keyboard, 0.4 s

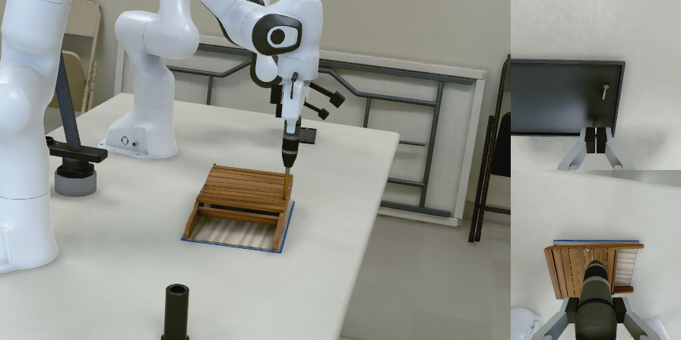R 122 506 1721, 0 100 0, -14 0 -99, 37. L 167 725 2380, 0 100 0, -10 0 -100, 2. Camera 751, 3 34 94, 100 -8 0

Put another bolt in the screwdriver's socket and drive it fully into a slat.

R> x35 L> d29 r24 s43 q29 x2
